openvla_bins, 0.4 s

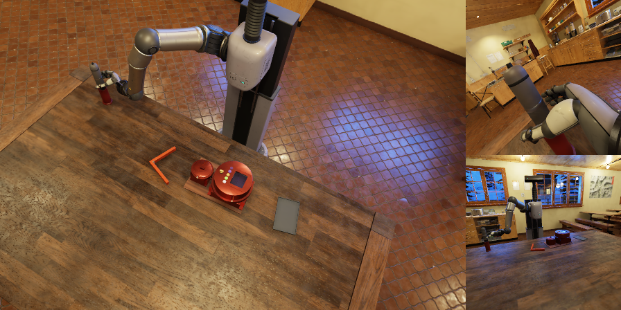R -601 -339 1337, -99 10 10, -3 -85 53, 70, tips 13 -2 105, 18 81 105, 4 81 106, -10 81 103. Base. Camera 1168, 10 -51 -85

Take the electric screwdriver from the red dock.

102 127 125 128 128 128 222 128 128 128 128 128 128 128 128 128 128 128 128 128 128 128
